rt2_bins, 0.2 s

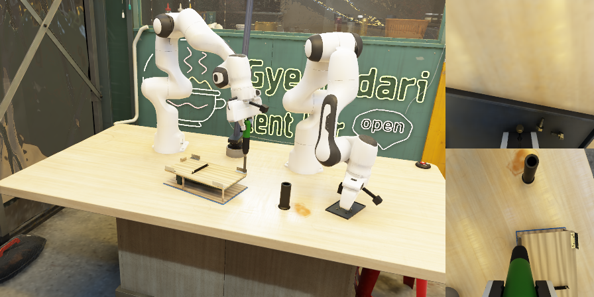R 368 136 277, 9 22 -97, 93 -36 0, 30. L 414 566 17, -3 -10 -99, 97 -25 -1, 2. Camera 1814 463 717, -90 -27 -34, -29 96 3

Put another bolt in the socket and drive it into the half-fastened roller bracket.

0 129 127 126 128 128 128 255 128 128 128 128 128 128 254
